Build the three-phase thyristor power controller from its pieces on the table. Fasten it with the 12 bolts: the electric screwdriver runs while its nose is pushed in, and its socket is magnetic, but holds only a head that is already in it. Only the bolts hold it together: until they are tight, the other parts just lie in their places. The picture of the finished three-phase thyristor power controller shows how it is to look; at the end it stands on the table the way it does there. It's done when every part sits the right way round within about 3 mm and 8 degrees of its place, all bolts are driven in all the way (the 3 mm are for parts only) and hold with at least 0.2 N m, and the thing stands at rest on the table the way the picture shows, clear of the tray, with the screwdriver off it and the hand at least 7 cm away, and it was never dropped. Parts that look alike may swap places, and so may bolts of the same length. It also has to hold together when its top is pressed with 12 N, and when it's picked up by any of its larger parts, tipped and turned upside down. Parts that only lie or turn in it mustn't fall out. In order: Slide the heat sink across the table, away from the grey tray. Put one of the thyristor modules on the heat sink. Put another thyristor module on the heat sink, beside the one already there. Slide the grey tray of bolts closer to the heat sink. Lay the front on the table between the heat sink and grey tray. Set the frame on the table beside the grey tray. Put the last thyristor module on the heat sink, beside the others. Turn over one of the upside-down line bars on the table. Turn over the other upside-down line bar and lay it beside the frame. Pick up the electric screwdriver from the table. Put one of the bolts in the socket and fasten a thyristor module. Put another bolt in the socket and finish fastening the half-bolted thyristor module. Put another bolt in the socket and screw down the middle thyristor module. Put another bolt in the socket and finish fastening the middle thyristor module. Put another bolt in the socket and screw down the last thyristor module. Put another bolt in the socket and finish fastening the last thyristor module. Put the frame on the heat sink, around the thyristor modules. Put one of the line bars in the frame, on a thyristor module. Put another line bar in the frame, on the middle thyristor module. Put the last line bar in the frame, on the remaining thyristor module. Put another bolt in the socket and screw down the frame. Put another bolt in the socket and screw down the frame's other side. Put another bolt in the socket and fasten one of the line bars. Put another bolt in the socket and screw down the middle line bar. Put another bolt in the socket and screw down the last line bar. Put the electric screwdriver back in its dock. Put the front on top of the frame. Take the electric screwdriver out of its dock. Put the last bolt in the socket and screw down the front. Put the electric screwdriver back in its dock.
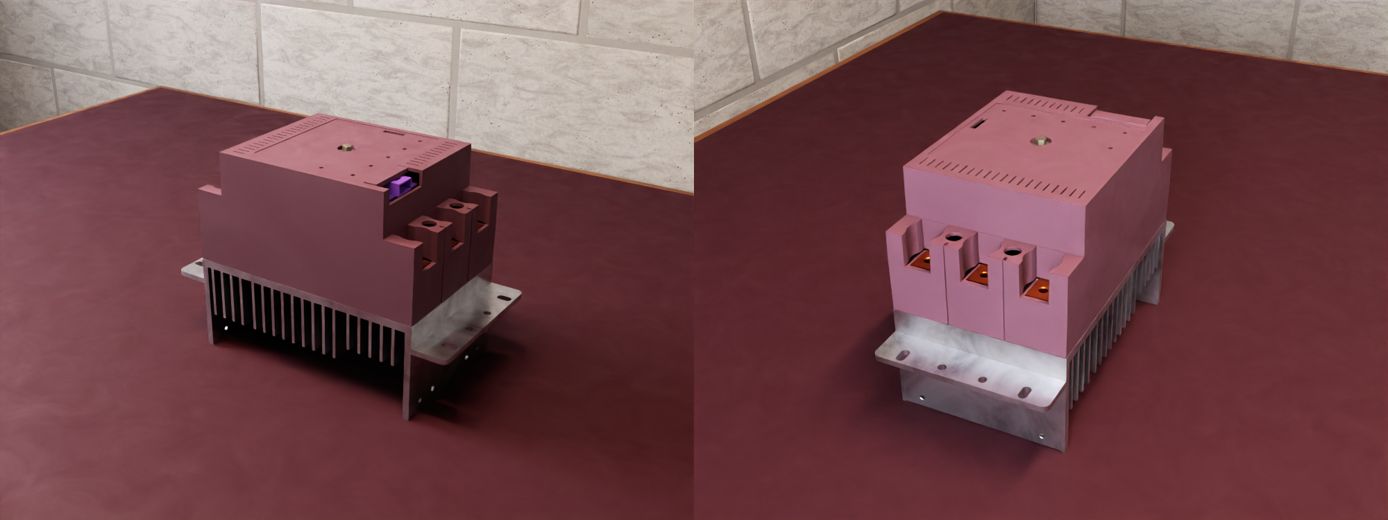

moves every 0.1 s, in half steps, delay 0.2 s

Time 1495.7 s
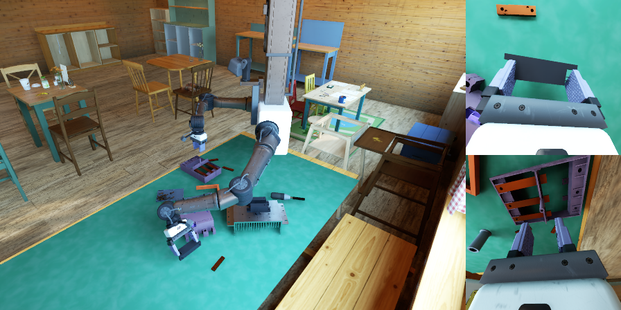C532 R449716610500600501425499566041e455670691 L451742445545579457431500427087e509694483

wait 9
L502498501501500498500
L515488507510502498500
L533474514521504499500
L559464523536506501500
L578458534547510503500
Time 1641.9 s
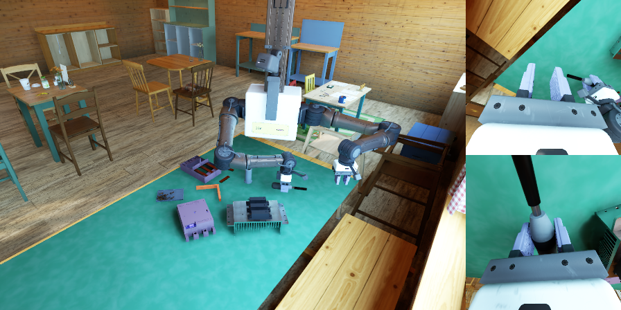C532 R569738543499600500480500402037e488686539 L628701509500600500400500503030e694660556

B486474470
B480463456
B478458451
B482462457
B489474471
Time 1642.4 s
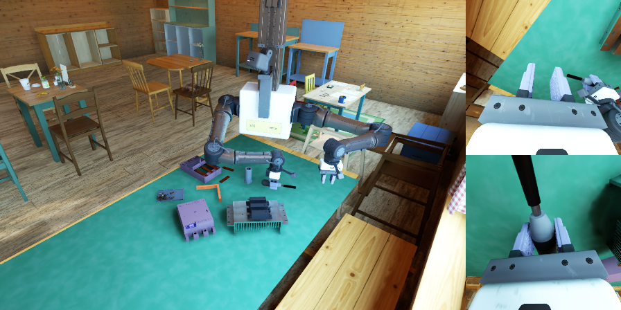C532 R556738548499600500473500404037e474686551 L612701510500600500401500511030e681660553

hold
hold
hold
hold
hold
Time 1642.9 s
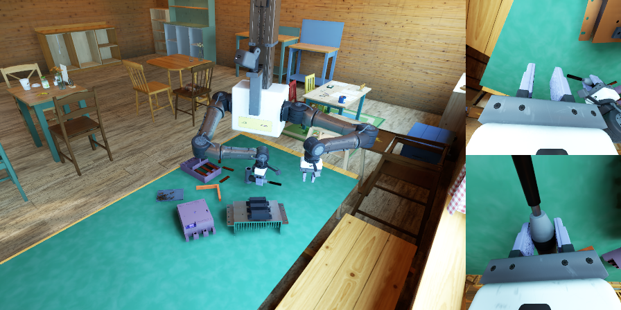C532 R538738557499600500465500406037e458686567 L590701514500600500402500519030e664660550

hold
hold
hold
hold
hold
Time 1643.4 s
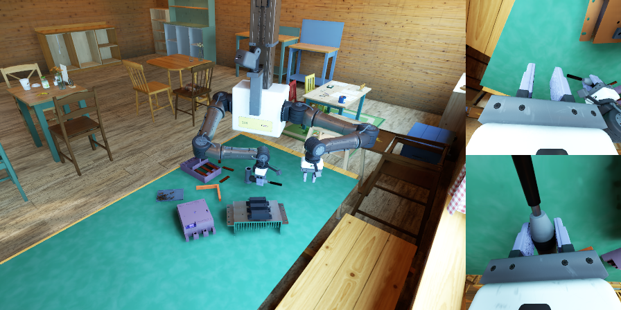C532 R539738557499600500465500406037e458686566 L591701513500600500402500519030e664660550

hold
hold
hold
hold
hold
hold
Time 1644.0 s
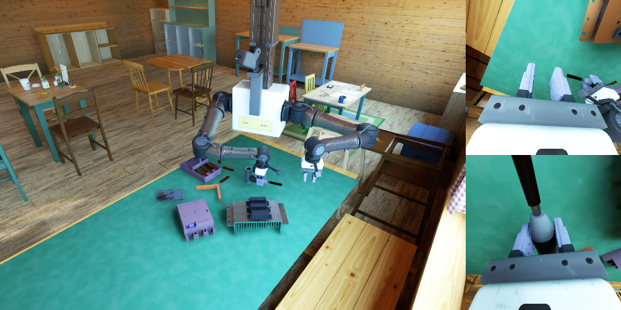C532 R539738557499600500465500406037e458686566 L591701514500600500402500519030e664660550

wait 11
R498494499503504500500 L494494501498502499530
R494486498508512499500 L481478507496504499500
R489478494514524499500 L464460515493508499500
R486468489521534497500 L448446522488512498500
R486462486527542496500 L437440526485514496500
R485458487529544496500 L429442529484516494500
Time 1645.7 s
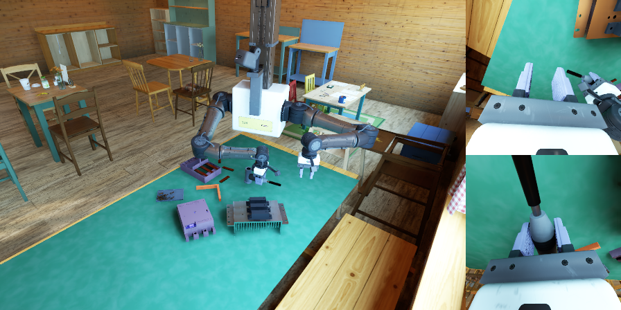C532 R538735556501600507454507412037e457686567 L586696516501600497403502523041e662659548

R487460487529542496500 L425446531484516494500
R487462487531542494500 L424450533484518494500e426474442
R489462485532542496500e486504507 L421454533484518494500e421452445
R490458484532542496500 L417458535482518493500e414428450
R491458482534540494500 L414462538482518493500e405412458
